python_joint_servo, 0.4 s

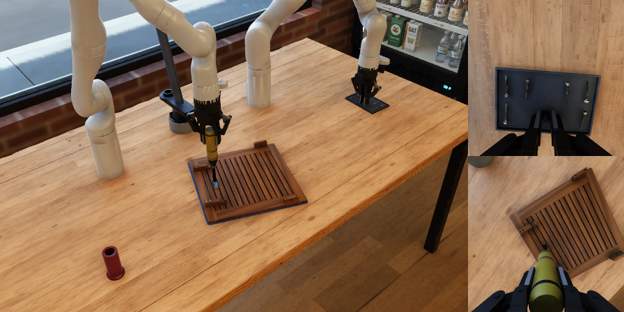R joints 14 18 -27 110 9 53 -98, 357 -112 954, 0 2 -100, 79 61 1, 33. L joints -41 39 10 114 -15 28 -29, 342 630 788, 2 0 -100, 100 0 2, 13. Camera 1337 -752 1770, -64 47 -61, 62 79 -4
right.servo_j([0.242, 0.315, -0.478, 1.926, 0.159, 0.930, -1.705])
right.gripper.move(0.033)
left.servo_j([-0.710, 0.674, 0.168, 1.989, -0.253, 0.487, -0.509])
left.gripper.move(0.013)

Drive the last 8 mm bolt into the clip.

right.servo_j([0.228, 0.315, -0.493, 1.924, 0.164, 0.933, -1.709])
right.gripper.move(0.023)
left.servo_j([-0.714, 0.675, 0.167, 1.992, -0.254, 0.483, -0.506])
left.gripper.move(0.000)
